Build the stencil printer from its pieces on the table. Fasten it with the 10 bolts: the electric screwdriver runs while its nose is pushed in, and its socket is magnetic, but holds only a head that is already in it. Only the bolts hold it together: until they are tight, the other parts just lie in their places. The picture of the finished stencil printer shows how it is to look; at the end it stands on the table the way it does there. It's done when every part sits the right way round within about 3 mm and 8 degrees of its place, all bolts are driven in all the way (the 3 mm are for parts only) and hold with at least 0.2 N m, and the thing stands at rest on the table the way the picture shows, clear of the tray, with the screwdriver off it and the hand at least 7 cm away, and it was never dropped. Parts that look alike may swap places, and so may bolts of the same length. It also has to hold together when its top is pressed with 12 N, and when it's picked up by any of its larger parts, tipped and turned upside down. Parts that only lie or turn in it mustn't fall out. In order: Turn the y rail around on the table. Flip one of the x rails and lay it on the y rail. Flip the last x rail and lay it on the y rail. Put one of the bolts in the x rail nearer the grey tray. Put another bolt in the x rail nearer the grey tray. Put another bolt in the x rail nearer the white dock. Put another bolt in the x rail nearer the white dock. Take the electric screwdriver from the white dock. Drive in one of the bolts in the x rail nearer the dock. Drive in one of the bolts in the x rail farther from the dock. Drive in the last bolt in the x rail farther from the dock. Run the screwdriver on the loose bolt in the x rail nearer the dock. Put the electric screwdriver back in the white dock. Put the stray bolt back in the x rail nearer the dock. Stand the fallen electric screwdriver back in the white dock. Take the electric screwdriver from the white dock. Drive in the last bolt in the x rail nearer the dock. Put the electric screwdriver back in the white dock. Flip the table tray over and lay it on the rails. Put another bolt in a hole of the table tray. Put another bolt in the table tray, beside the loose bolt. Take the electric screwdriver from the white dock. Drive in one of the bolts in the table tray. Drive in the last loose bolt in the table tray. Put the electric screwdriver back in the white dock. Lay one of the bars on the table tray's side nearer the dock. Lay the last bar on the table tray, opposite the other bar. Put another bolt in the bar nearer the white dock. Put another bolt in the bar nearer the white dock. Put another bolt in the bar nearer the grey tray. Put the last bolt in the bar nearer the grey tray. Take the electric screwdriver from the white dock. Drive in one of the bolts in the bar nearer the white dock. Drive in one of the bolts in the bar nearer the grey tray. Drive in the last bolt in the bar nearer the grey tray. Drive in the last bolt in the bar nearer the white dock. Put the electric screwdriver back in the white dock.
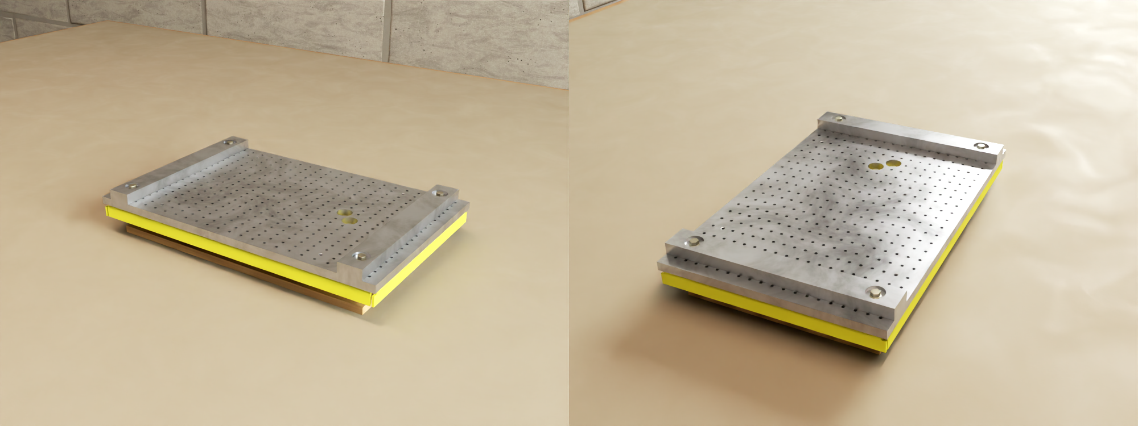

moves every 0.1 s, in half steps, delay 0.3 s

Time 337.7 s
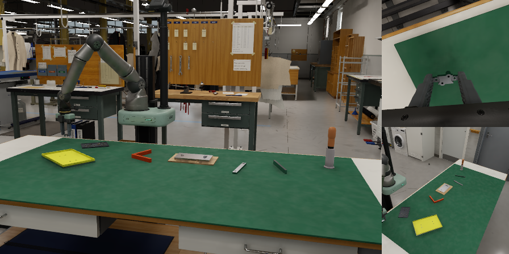C511 R319626800499600500590501457040e366491803

R579480459500476498500
R584492456500474500500
R587498453500474500500
R590502451500474498500e556490482
R592502450500474500500
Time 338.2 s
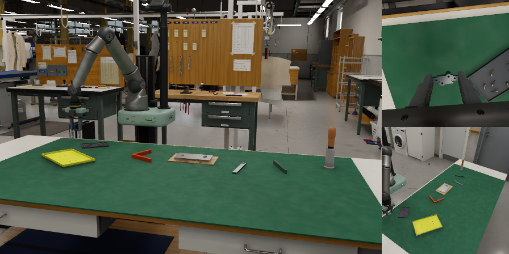C511 R339617790499600501598501479040e382481804

R594502450500474500500
R592502452500474500500
R591500454500474498500
R589498455500474498500
R589500453500474500500
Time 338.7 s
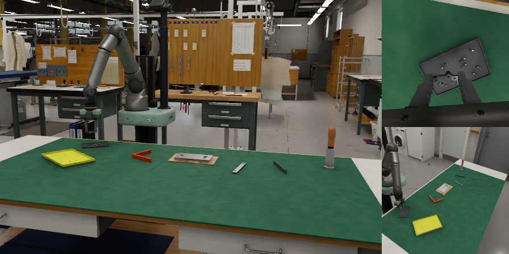C511 R365617777499600501600501504040e398478800

R592502452500474500500
R592502452500474498500
R591500454500474498500
R591500454500476500500e560508489
R589500453500474500500
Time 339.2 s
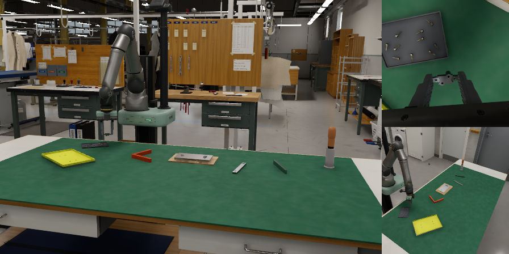C511 R390617763499600501596501529040e412477797

R587502453500474500500
R585502454500474498500
R589500455500474498500
R589498453498474500500
R593496454500474500500
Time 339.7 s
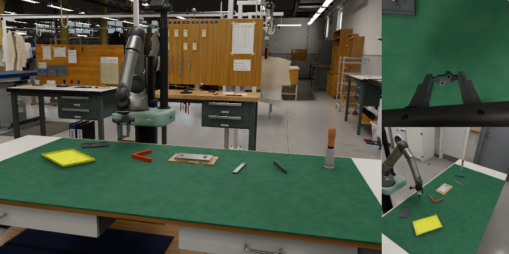C511 R415618750499600501585500552040e428480794

R593498454500474500500e551522492
R591500454500474500500
R589500453500474498500
R587498453500476498500
R587496453499476498500
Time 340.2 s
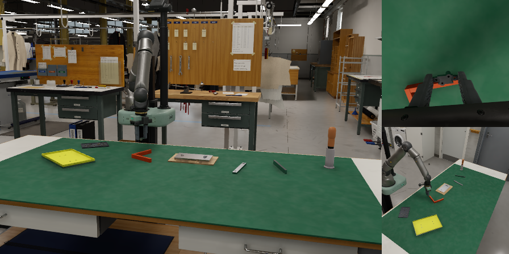C511 R441617737499600502569500572040e441485791

R589496455498474500500
R588498457500474500500
R589502455500474498500e539544482
R585506454500474498500
R579512459500476500500
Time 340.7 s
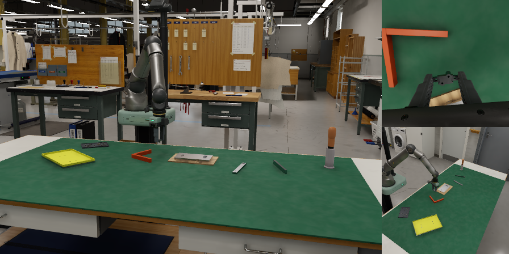C511 R466616725499600502549499587040e451493787

R572518464498480500500
R558522471499484498500
R542524477500488498500
R528524486500492500500
R516524493
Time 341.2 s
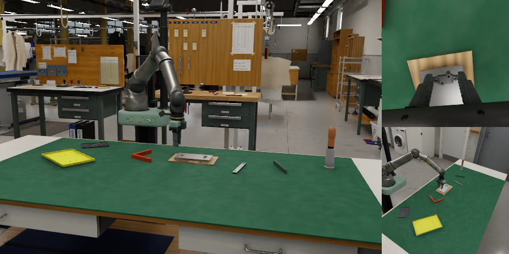C511 R489620713499600502529498596040e460507782

R507518497
R500512498
hold
hold
hold
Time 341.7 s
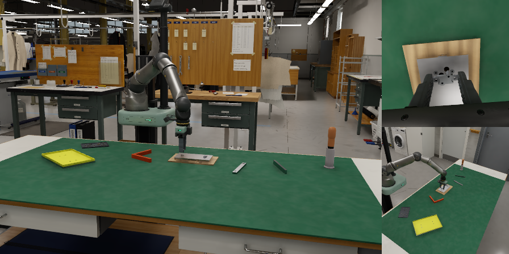C511 R494626711499600502524498597040e463516778

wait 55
R500504498
R500506498
R500510500500498498500
R500512500499498496500
R500512500
R500508500
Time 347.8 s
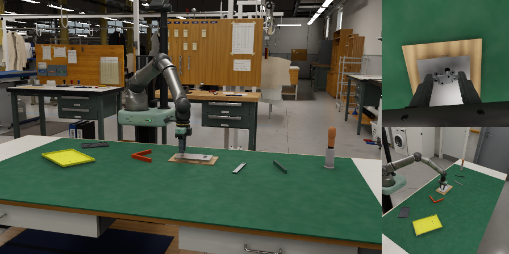C511 R494627710499600502524498597040e464517778

hold
hold
hold
hold
hold
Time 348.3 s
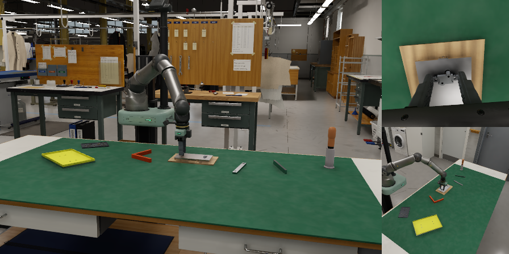C511 R494629710501600502523498597040e463518777

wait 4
R500502500
hold
R500504500
R500504500
R500504498
R500504498
R500504500
hold
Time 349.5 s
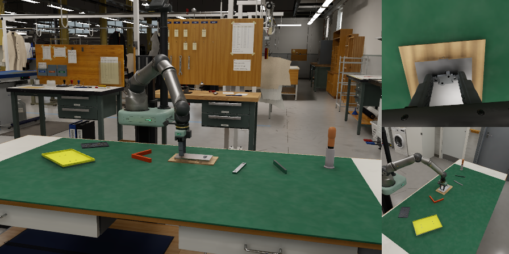C511 R494630710501600502523498597040e463518777

R502500500
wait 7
R500500500
R500502500
hold
R500504500
hold
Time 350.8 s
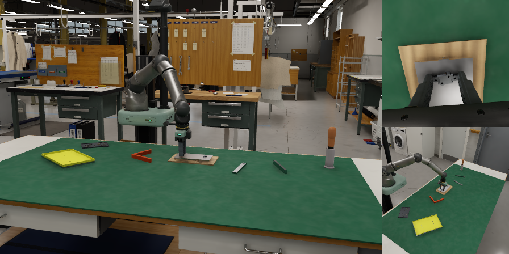C511 R494631710501600502523498597040e463519777

hold
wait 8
R500502498500500500514
R500502498500500500512
hold
hold
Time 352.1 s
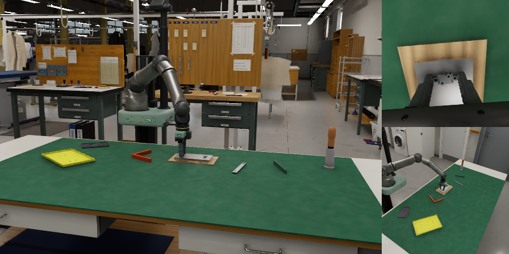C511 R494631710501600502523498597040e463519776

R500498500
R500490502
R500478502
R500464500
R500460500
R500466500
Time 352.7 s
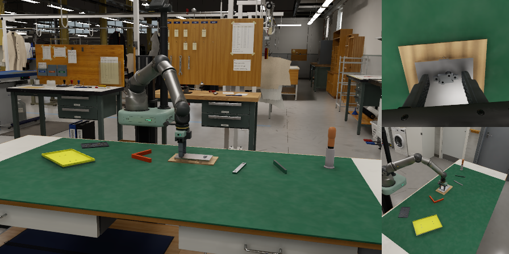C511 R494630710501600502523498597052e463519777

R498480500
hold
R500498500
hold
hold
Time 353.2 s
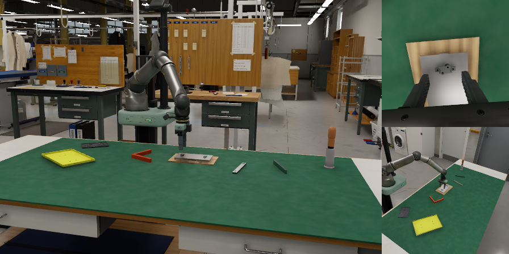C511 R494622710501600501523498597052e462513779

hold
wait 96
R498496501
R496490501
R491478502499500504503
R486464507501498506500
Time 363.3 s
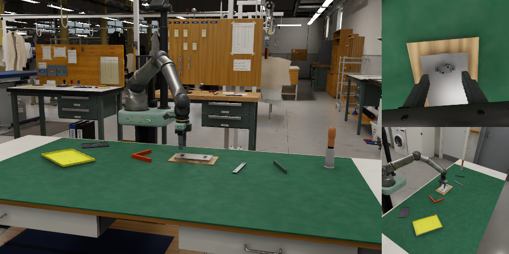C511 R494621710501600502523498597052e462513779

R479446510500496508494
R471432512499496512500
R468420513499496514500e504452536
R468412515500496516500
R463408516500496516497
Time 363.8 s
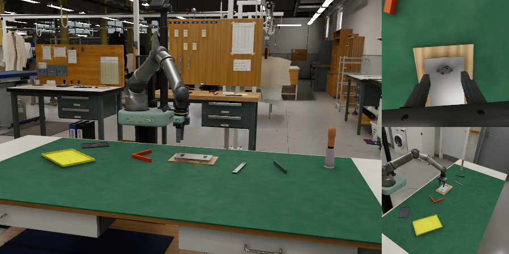C511 R490611712496600501521500598049e461507782

R459408517500496516500
R454414520500496516500
R450426521500494516500
R441442523500494516496
R434456528500496516500
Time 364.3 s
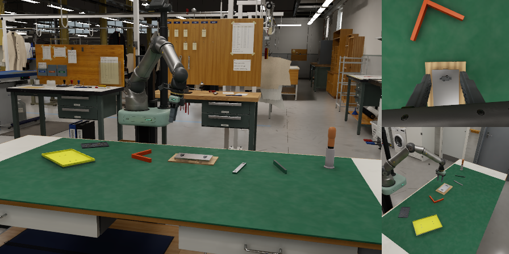C511 R479586716481598500517503598046e459493792

R427472532500496516500
R416484536500496518500
R409494538500496518496e484470535
R407498538502496517500
R409498536502496517500
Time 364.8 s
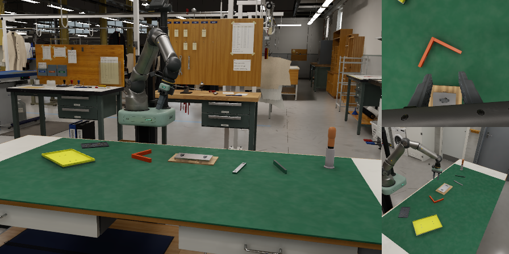C511 R463574723468595498512506599042e454482802

R409498538500496516500
R410496541500496516497
R411496539502496517500
R409498538502496517500
R408498540502496517500e483484527
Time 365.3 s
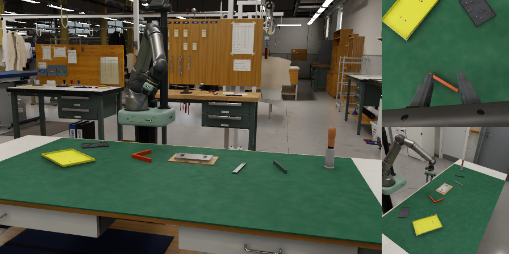C511 R437573734453588497507507599038e448474811

R406498542502496517496
R408498540502496517500
R407500538500496516500
R411508539500496516500
R418520536502496517496
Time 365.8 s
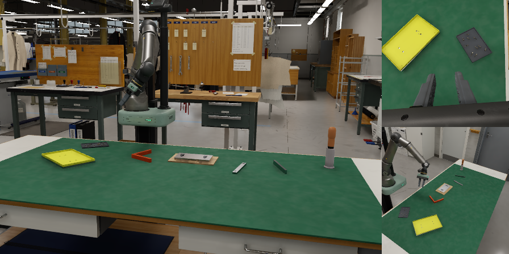C511 R409572746439579496501506600031e441469818

R427534532502496517500
R436548528502498517500e534524459
R445562524502498517500
R455574518502496517497
R461584518502496517507
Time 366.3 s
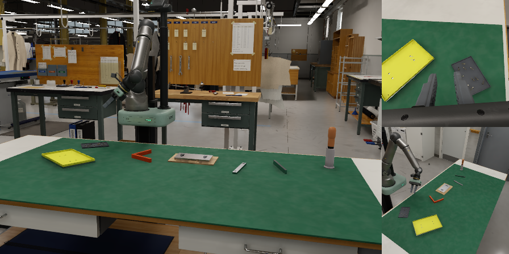C511 R386578756427568494497505600027e439468818

R465590516502496517500
R468592515503498515500
R468590515501498513497
R468586513501496513500
R473578510502498511500e556630456
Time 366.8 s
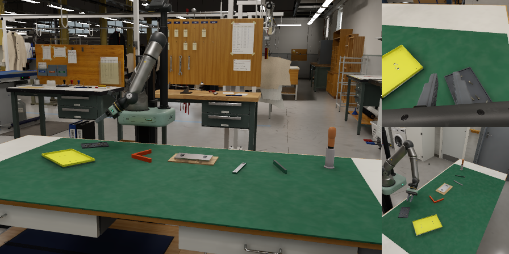C511 R374601761417556494493501600024e457487797

R478570505501498506500
R483558502
R487544501500500502500
R492532500
R496518499
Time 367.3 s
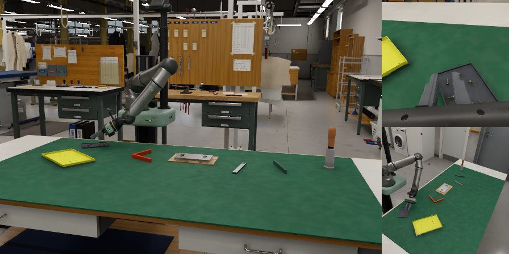C511 R366623763412547493491500600021e473523782

R500510500
hold
hold
hold
hold
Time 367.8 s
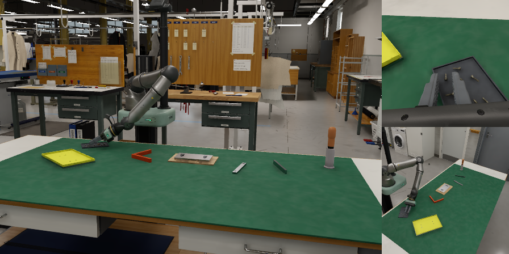C511 R364629764412547493492500600021e475533779

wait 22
R500500500500500500497
R496502499
R492504500500500500494
R488510499
R484514498
R484514498
R490512500
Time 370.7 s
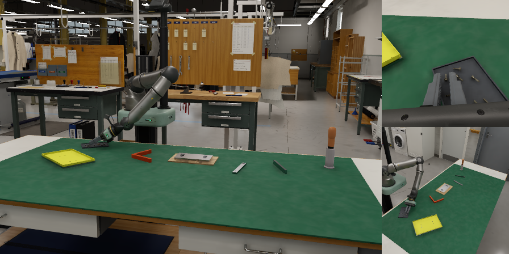C511 R363630764412547493492500600012e475535779

R496508501
R496508499502502499503
R499504498500500500503
hold
R500504498500500498497
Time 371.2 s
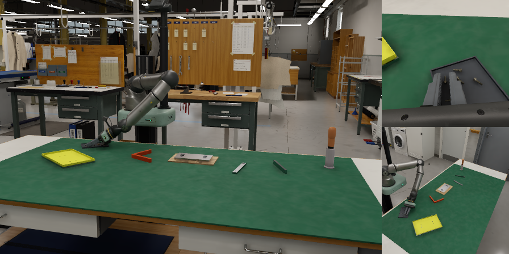C511 R360633763412547493492500600012e475541777

hold
R500504498
hold
hold
hold
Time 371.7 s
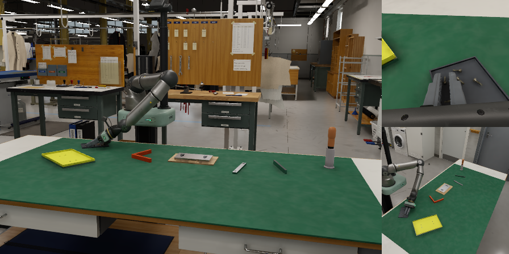C511 R360633763412547494492499600011e474540777

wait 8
R502500499
hold
R502500499500500500500
hold
hold
hold
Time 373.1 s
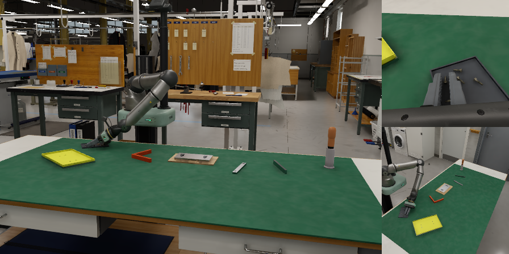C511 R360633763412547494492499600011e474539777

hold
hold
hold
R502500500500500500489
hold
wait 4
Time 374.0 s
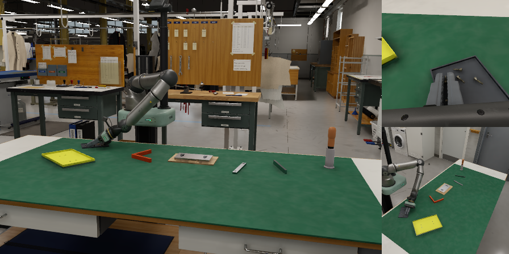C511 R361633763412547494492499600006e474539777

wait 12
R500498500
R500496500
R500490500
R502480499500500498500
R507470496501500496500
R514460491502500492500
R524452487503500488500
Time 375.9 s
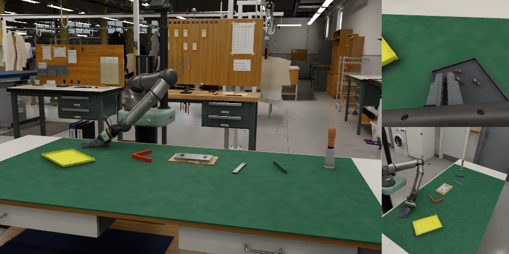C511 R361631763412547494492499600006e474538777

R535448484503500486500
R546450478504500482500
R558460473505498479500
R567468470506498477500
R576478466506498475500
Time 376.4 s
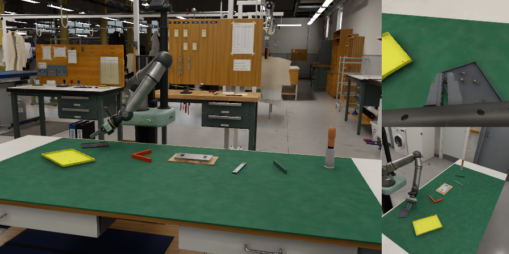C511 R368619760417556495492498600006e466514781

R581488463506500475500
R585494461506500475500
R587498461506498475500
R589502463506498475500
R589504463504498472500
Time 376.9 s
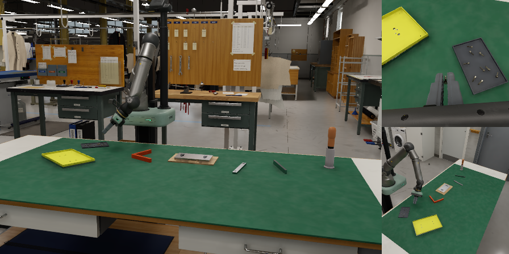C511 R388612751432573497490494599006e447489790

R587502463504498472500
R585502462504498474500
R585504461504498474500
R585504462504496474500
R586502465504498474500
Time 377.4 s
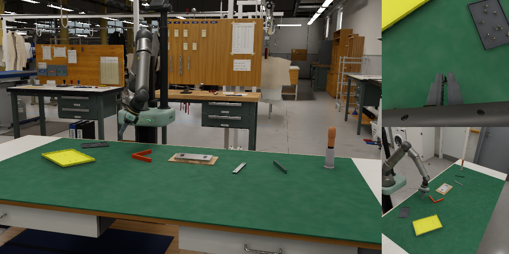C511 R413611740453588500486493599006e438484791

R589502463504498474500
R585504462504496474500
R581504462502496474500
R581502460502498474500
R585500461504498474500
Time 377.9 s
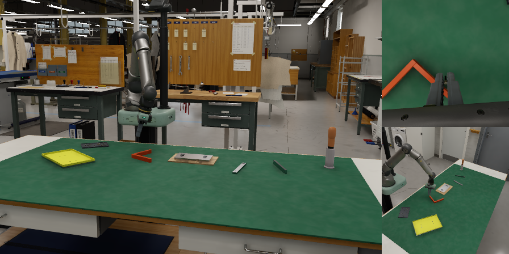C511 R437612730475597503481492598006e433487787

R585500462502498474500
R586500465502498474500e498530473
R589502463502496474500
R589506463502496474500
R582510464502498474500
